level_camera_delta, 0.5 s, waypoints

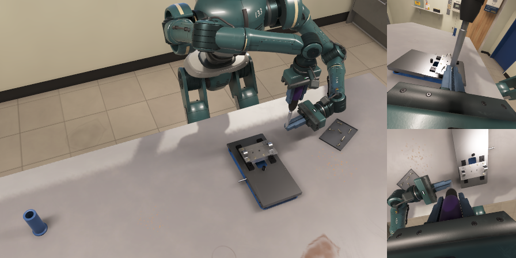R 337 813 858, 0 100 0, -93 0 -36, 35. L 347 961 862, -90 21 -38, -39 0 92, 3. Base. Camera 1091, 0 75 66, 100 0 0

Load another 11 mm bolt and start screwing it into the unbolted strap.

R500497500500500500465 L500498500500500501498 B500500500
